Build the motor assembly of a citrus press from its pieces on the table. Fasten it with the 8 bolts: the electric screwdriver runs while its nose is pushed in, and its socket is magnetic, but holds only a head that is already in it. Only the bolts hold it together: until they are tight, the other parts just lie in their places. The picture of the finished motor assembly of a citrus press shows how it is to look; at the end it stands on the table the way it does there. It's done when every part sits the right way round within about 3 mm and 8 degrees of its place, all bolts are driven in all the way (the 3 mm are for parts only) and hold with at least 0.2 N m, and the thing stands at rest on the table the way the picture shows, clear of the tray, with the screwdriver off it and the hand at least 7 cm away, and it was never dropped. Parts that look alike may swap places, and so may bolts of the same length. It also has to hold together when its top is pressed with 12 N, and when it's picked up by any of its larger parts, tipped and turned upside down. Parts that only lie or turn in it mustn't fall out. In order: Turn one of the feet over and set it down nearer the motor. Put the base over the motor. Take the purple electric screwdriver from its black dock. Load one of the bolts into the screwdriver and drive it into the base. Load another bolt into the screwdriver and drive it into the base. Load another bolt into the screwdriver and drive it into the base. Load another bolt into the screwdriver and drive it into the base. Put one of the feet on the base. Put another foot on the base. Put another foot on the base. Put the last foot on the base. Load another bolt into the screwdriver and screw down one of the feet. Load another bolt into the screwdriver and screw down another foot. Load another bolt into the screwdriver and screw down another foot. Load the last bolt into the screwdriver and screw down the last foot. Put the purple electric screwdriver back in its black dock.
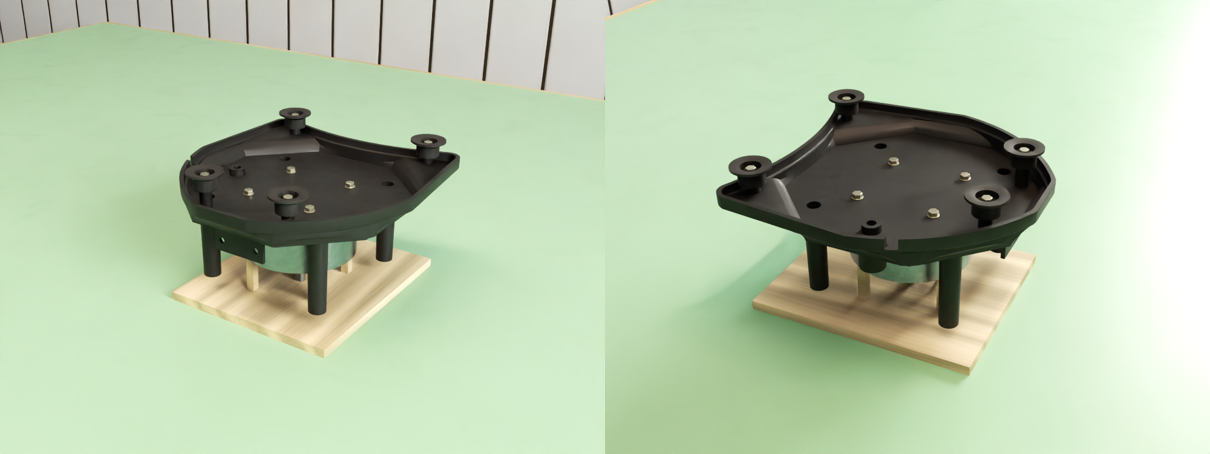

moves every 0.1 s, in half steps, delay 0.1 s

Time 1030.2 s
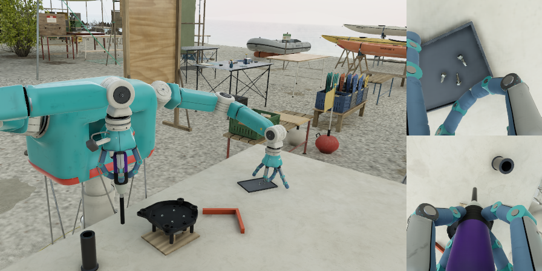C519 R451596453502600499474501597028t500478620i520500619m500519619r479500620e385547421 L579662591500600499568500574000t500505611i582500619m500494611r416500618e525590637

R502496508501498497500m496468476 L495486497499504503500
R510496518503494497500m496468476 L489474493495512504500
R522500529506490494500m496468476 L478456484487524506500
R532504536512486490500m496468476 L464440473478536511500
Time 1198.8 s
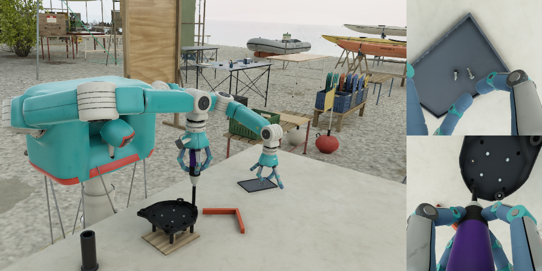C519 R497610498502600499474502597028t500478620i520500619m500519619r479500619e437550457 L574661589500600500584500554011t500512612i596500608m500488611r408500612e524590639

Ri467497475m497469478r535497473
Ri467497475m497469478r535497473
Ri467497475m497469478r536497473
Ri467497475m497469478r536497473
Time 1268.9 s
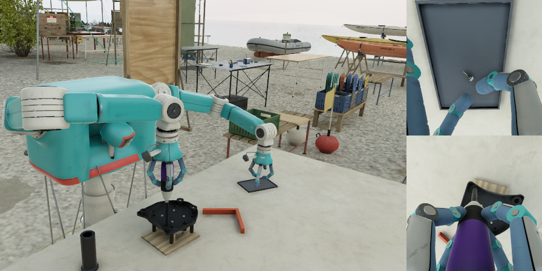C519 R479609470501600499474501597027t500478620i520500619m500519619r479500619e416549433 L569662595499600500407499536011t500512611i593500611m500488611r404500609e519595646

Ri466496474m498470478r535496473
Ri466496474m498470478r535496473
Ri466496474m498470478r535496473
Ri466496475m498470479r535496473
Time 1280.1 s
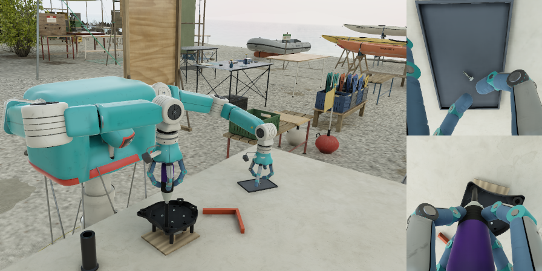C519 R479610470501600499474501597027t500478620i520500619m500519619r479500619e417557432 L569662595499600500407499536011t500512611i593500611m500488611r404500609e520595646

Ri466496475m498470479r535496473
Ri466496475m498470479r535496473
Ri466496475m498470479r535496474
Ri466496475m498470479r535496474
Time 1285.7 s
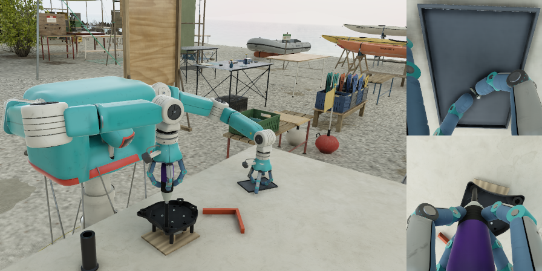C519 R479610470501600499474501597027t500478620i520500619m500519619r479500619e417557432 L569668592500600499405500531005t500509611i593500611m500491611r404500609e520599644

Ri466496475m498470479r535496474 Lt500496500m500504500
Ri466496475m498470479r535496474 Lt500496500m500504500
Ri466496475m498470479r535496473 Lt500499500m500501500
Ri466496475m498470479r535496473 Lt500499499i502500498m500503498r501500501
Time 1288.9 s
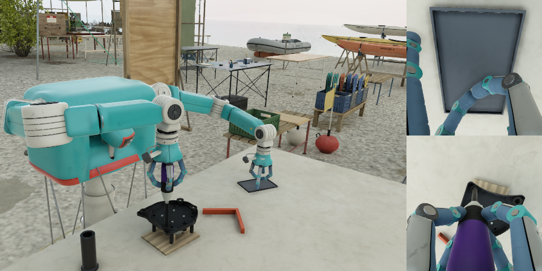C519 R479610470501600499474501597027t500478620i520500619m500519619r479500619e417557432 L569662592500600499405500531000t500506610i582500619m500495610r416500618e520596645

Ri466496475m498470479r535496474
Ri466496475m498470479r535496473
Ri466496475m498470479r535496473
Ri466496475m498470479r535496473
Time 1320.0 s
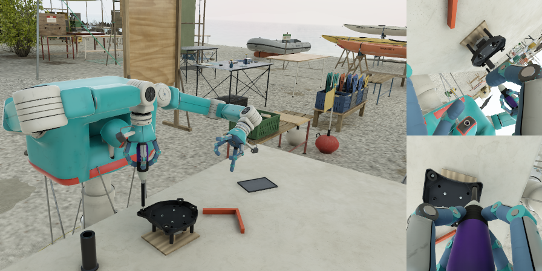C519 R458604489502600499474501597028t500478620i520500619m500519619r479500620e414549432 L524620550449557435579500438040t500527611i596500608m500473611r406500611e517599648

Ri466496474m498469477r535496473
Ri466496474m498469477r535496473
Ri466496474m498469477r535496473
Ri466496474m498469477r535496473
Ri466496474m498469477r535496473
Ri466496474m498469477r535496473
Ri466496474m498469477r535496473
Ri466496474m498469477r535496473
Ri466496474m498469477r535496473
Ri466496474m498469477r535496473
Ri466496474m498469477r535496473
Ri466496474m498469477r535496473
Ri466496474m498469477r535496473
Ri466496474m498469477r535496473
Ri466496474m498469477r535496473
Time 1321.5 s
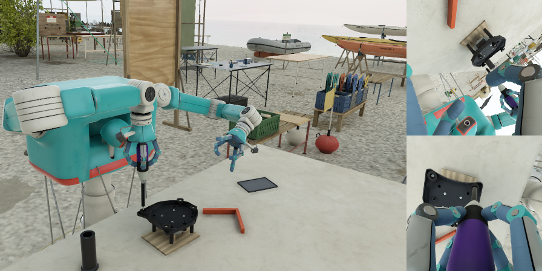C519 R458604489502600499474501597028t500478620i520500619m500519619r479500620e414549432 L524620550449557435579500438040t500527611i596500608m500473611r406500611e517599648

Ri466496474m498469477r535496473
Ri466496474m498469477r535496473
Ri466496474m498469477r535496473
Ri466496474m498469477r535496473
Ri466496474m498469477r535496473
Ri466496474m498469477r535496473
Ri466496474m498469477r535496473
Ri466496474m498469477r535496473
Ri466496474m498469477r535496473
R499496504i466496474m498469477r535496473
R501500504i466496474m498469477r535496473
R501502502i466496474m498469477r535496473
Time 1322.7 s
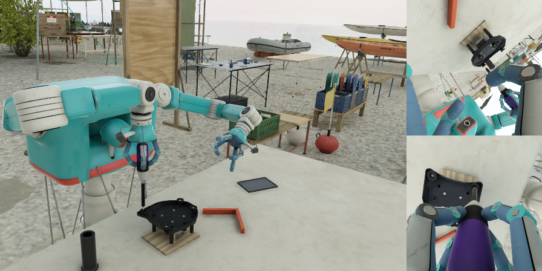C519 R459604490502600499474501597028t500478620i520500619m500519619r479500620e414549432 L524620550449557435579500438040t500527611i596500608m500473611r406500611e517599648

R499504503i466496474m498469477r535496473
R499502503i466496474m498469477r535496473
R499500503i466496474m498469477r535496473
R498498501i466496474m498469477r535496473
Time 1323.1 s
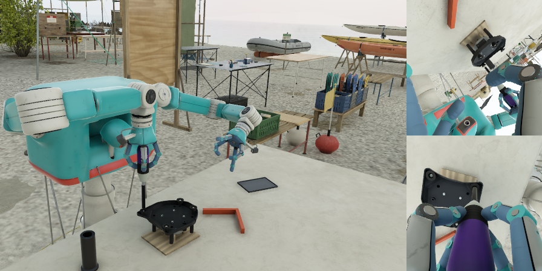C519 R459606490502600500474501597028t500478620i520500619m500519619r479500620e415550432 L524620550449557435579500438040t500527611i596500608m500473611r406500611e517599648

R498498501i466496474m498469477r535496473
Ri466496474m498469477r535496473
R501496502t500525485i466496474m498469478r535496473
Ri466496474m498469478r535496473
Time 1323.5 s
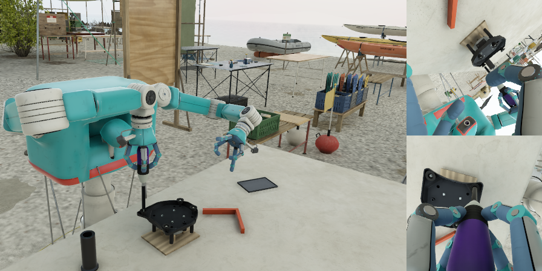C519 R459606490502600499474501597028t500478620i520500619m500519619r479500620e415550432 L524620550449557435579500438040t500527611i596500608m500473611r406500611e517599648

Ri466496474m498469477r535496473
Ri466496474m498469477r535496473
Ri466496474m498469477r535496473
Ri466496474m498469477r535496473
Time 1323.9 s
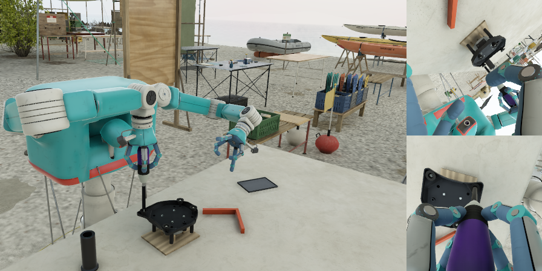C519 R459606490502600499474501597028t500478620i520500619m500519619r479500620e415550432 L524620550449557435579500438040t500527611i596500608m500473611r406500611e517599648

Ri466496474m498469477r535496473
Ri466496474m498469477r535496473
Ri466496474m498469477r535496473
Ri466496474m498469477r535496473
R496494501i466496474m498469477r535496473
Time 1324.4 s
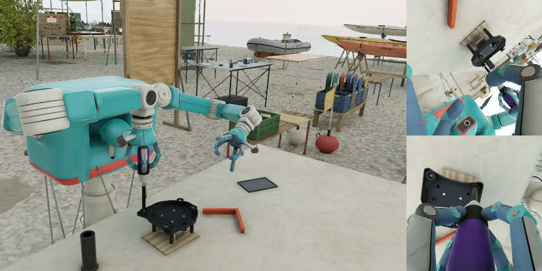C519 R459606490502600499474501597028t500478620i520500619m500519619r479500620e415550432 L524620550449557435579500438040t500527611i596500608m500473611r406500611e517599648

R496496499i466496474m498469477r535496473
Ri466496474m498469477r535496473
R497496499i466496474m498469477r535496473
R498498501i466496474m498469477r535496473
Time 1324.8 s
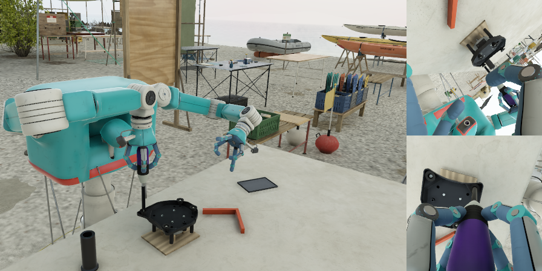C519 R459606490502600499474501597028t500478620i520500619m500519619r479500620e414550432 L524620550449557435579500438040t500527611i596500608m500473611r406500611e517599648

R498498501i466496474m498469477r535496473
R498498501i466496474m498469477r535496473
Ri466496474m498469477r535496473
R498498501i466496474m498469477r535496473
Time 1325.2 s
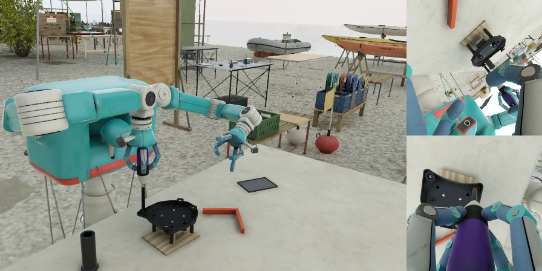C519 R459607489502600499474501597028t500478620i520500619m500519619r479500620e414551432 L524620550449557435579501438040t500527611i596500608m500473611r406500611e517599648

R498498501i466496474m498469477r535496473
Ri466496474m498469477r535496473
Ri466496474m498469477r535496473
Ri466496474m498469477r535496473
Ri466496474m498469477r535496473
Ri466496474m498469477r535496473
Ri466496474m498469477r535496473
Ri466496474m498469477r535496473
Ri466496474m498469477r535496473
Ri466496474m498469477r535496473
R499496503i466496474m498469477r535496473
R499500503i466496474m498469477r535496473
R498504501i466496474m498469477r535496473
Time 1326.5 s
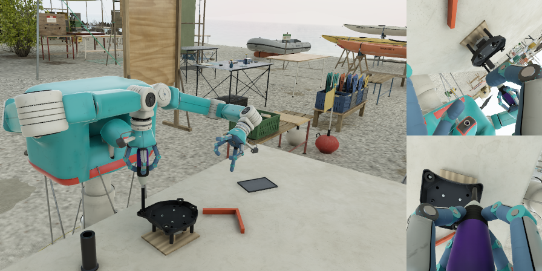C519 R459608489502600499474501597028t500478620i520500619m500519619r479500620e415551432 L524620550449557435579500438040t500527611i596500608m500473611r406500611e517599648

R498506501i466496474m498469477r535496473
Ri466496474m498469477r535496473
R498504501i466496475m498469478r535496474
Ri466496475m498469478r535496474
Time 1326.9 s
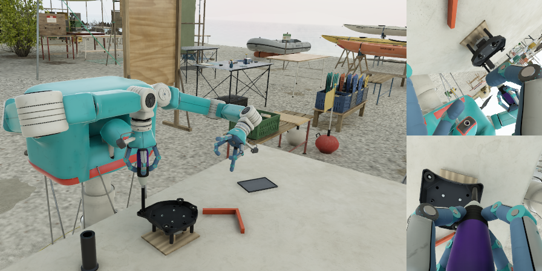C519 R459608490502600499474501597028t500478620i520500619m500519619r479500620e415551432 L524620550449557435579500438040t500527611i596500608m500473611r406500611e517599648

Ri466496475m498469478r535496474
R498504501i466496474m498469477r535496473
Ri466496474m498469477r535496473
R498504501i466496475m498469478r535496474
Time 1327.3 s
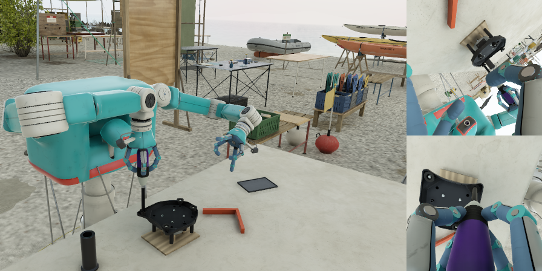C519 R459608490502600499474501597028t500478620i520500619m500519619r479500620e415552432 L524620550449557435579500438040t500527611i596500608m500473611r406500611e517599648

Ri466496475m498469478r535496474
Ri466496475m498469478r535496474
R498504501i466496474m498469477r535496473
Ri466496474m498469477r535496473
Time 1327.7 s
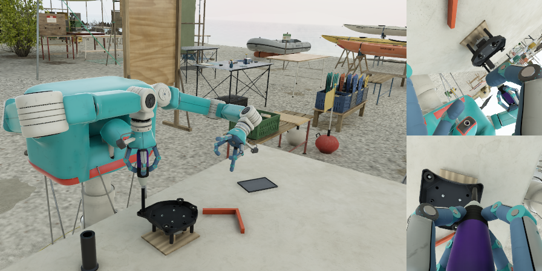C519 R459609490502600499474501597028t500478620i520500619m500519619r479500620e415552432 L524620550449557435579500438040t500527611i596500608m500473611r406500611e517599648

R497506499i466496475m498469478r535496474
Ri466496475m498469478r535496474
Ri466496475m498469478r535496474
Ri466496475m498469478r535496474
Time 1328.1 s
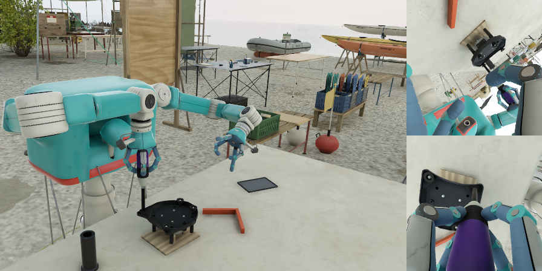C519 R458609489502600499474501597028t500478620i520500619m500519619r479500620e415552432 L524620550449557435579500438040t500527611i596500608m500473611r406500611e517599648

Ri466496475m498469478r535496474
Ri466496475m498469478r535496474
R498504501i466496475m498469478r535496474
Ri466496475m498469478r535496474
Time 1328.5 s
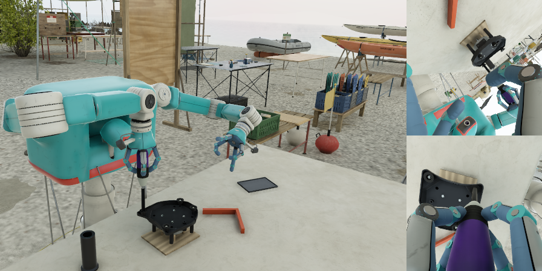C519 R458609489502600499474501597028t500478620i520500619m500519619r479500620e415552432 L524620550449557435579500438040t500527611i596500608m500473611r406500611e517599648

Ri466496475m498469478r535496474
R500506500i466496475m498469478r535496473
Ri466496475m498469478r535496473
R498504501i467496475m498469478r535496474
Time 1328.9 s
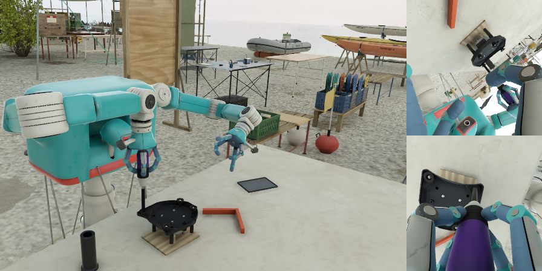C519 R459609489502600499474501597028t500478620i520500619m500519619r479500620e415552432 L524620550449557435579500438040t500527611i596500608m500473611r406500611e517599648

Ri467496475m498469478r535496473
Ri467496475m498469478r535496473
Ri467496475m498469478r535496473
R498504501i467496475m498469478r535496473
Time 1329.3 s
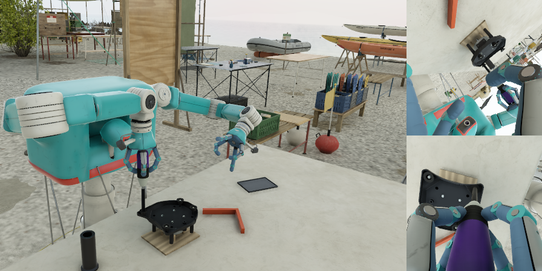C519 R459609489502600499474501597028t500478620i520500619m500519619r479500620e415552432 L524620550449557435579500438040t500527611i596500608m500473611r406500611e517599648

Ri467496475m498469478r535496473
R498506501i467496475m498469478r535496473
Ri467496475m498469478r535496473
Ri467496475m498469478r535496473
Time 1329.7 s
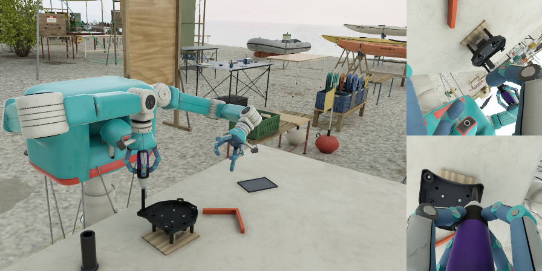C519 R459609490502600499474501597028t500478620i520500619m500519619r479500620e415552432 L524620550449557435579500438040t500527611i596500608m500473611r406500611e517599648

Ri467496475m498469477r535496473
Ri467496475m498469477r535496473
Ri467496475m498469478r535496473
Ri467496475m498469478r535496473
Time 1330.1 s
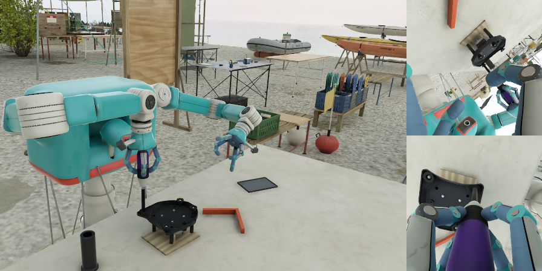C519 R459609489502600499474501597028t500478620i520500619m500519619r479500620e415552432 L524620550449557435579500438040t500527611i596500608m500473611r406500611e517599648

Ri467496475m498469478r535496473
Ri467496475m498469478r535496473
R498506501i467496475m498469478r535496473
Ri467496475m498469478r535496473
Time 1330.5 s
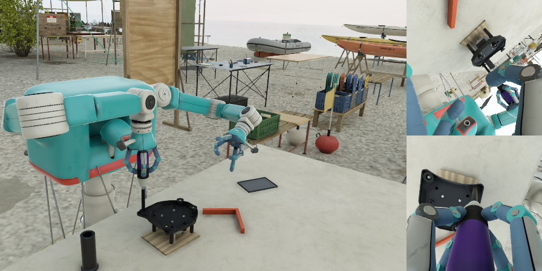C519 R459610489502600499474501597028t500478620i520500619m500519619r479500620e415552432 L524620550449557435579500438040t500527611i596500608m500473611r406500611e517599648

R497504499i467496475m498469478r535496473
Rt500525484i467496475m498469478r535496473
Ri467496475m498469478r535496473
R498506501i467496475m498469478r535496473
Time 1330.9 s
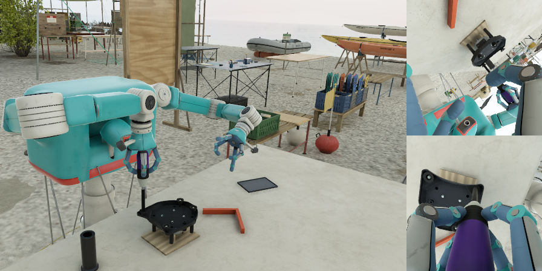C519 R459610489502600499474501597028t500478620i520500619m500519619r479500620e415552431 L524620550449557435579500438040t500527611i596500608m500473611r406500611e517599648

Ri467496475m498469478r535496473
R498504501i467496476m498469478r535496473
Ri467496476m498469478r535496473
Ri467496476m498469478r535496473
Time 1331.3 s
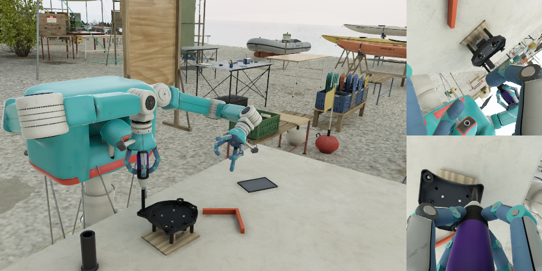C519 R459610489502600499474501597028t500478620i520500619m500519619r479500620e415552431 L524620550449557435579500438040t500527611i596500608m500473611r406500611e517599648

Ri467496476m498469478r535496473
Ri467496476m498469478r535496473
R498506501i467496476m498469478r535496473
Ri467496476m498469478r535496473
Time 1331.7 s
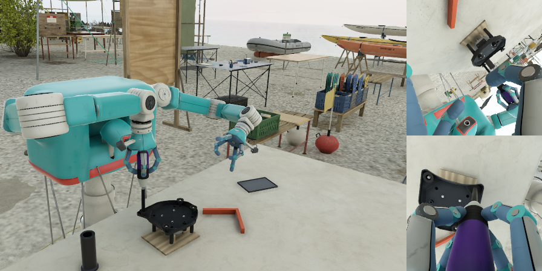C519 R459610489502600499474501597028t500478620i520500619m500519619r479500620e415552432 L524620550449557435579500438040t500527611i596500608m500473611r406500611e517599648

Ri467496476m498469478r535496473
Ri467496476m498469478r535496473
Ri467496476m498469478r535496473
Ri467496476m498469478r535496473
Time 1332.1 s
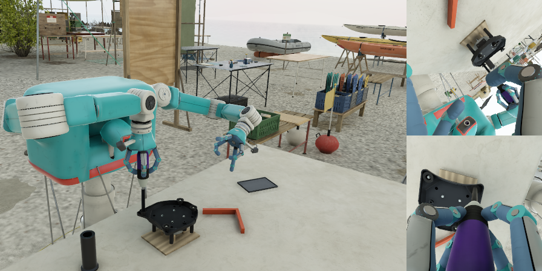C519 R459610490502600499474501597028t500478620i520500619m500519619r479500620e415553432 L524620550449557435579500438040t500527611i596500608m500473611r406500611e517599648

Ri467496476m498469478r535496473e512560492
Ri467496476m498469478r535496473 Le500500500
Ri467496476m498469478r535496473e504526499
Ri467496476m498469478r536496473
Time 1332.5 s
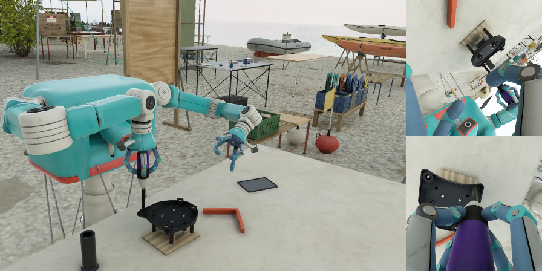C519 R459610489502600500474501597028t500478620i520500619m500519619r479500619e416560431 L524621550449557435579501438040t500527611i596500608m500473611r406500611e517599648

Rt500524485m500467476r534500475
hold
hold
hold
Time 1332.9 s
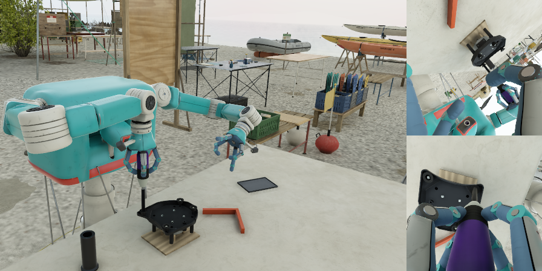C519 R459610490502600499474501597028t500478620i520500619m500519619r479500619e416559431 L524620550449557435579500438040t500527611i596500608m500473611r406500611e517599648

hold
hold
hold
hold
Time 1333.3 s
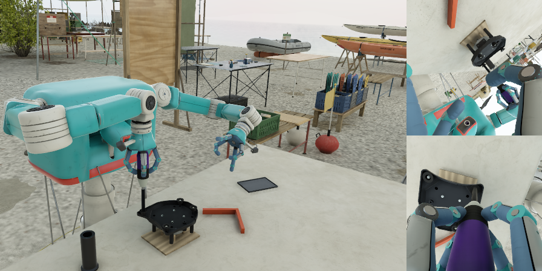C519 R459610490502600499474501597028t500478620i520500619m500519619r479500619e416559431 L524620550449557435579500438040t500527611i596500608m500473611r406500611e517599648

hold
hold
hold
hold
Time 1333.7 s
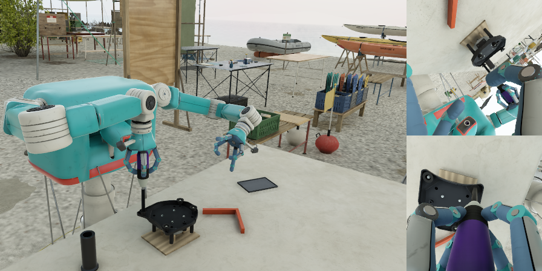C519 R459610490502600499474501597028t500478620i520500619m500519619r479500619e416559431 L524620550449557435579500438040t500527611i596500608m500473611r406500611e517599648

hold
hold
hold
hold
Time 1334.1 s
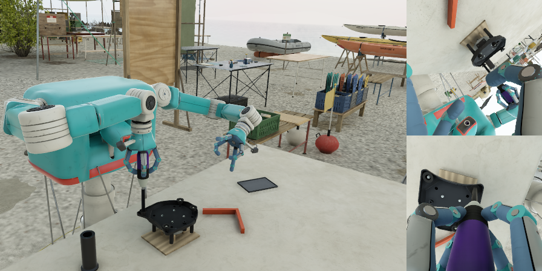C519 R459610490502600499474501597028t500478620i520500619m500519619r479500619e416559431 L524620550449557435579500438040t500527611i596500608m500473611r406500611e517599648

hold
hold
hold
hold
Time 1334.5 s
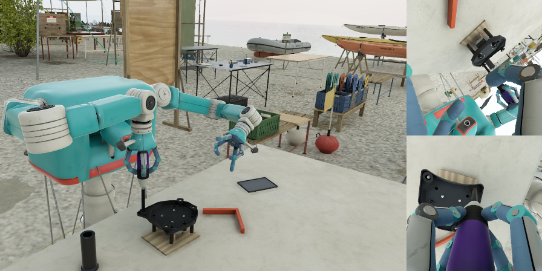C519 R459610490502600499474501597028t500478620i520500619m500519619r479500619e416559431 L524620550449557435579500438040t500527611i596500608m500473611r406500611e517599648

hold
hold
hold
hold
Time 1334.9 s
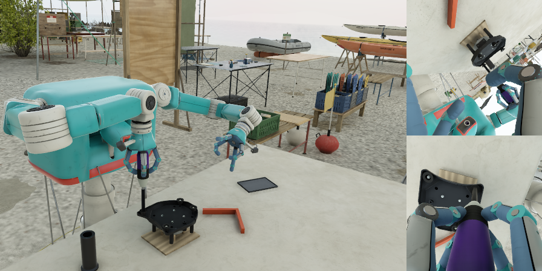C519 R459610490502600499474501597028t500478620i520500619m500519619r479500619e416559431 L524620550449557435579500438040t500527611i596500608m500473611r406500611e517599648

hold
hold
hold
hold
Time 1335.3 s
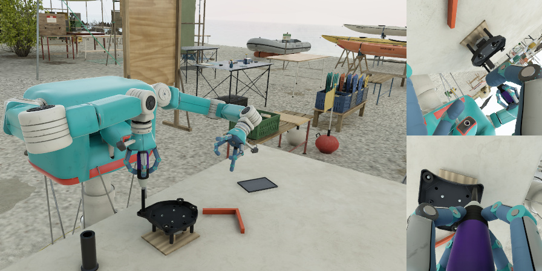C519 R459610490502600499474501597028t500478620i520500619m500519619r479500619e416559431 L524620550449557435579500438040t500527611i596500608m500473611r406500611e517599648

hold
hold
hold
hold
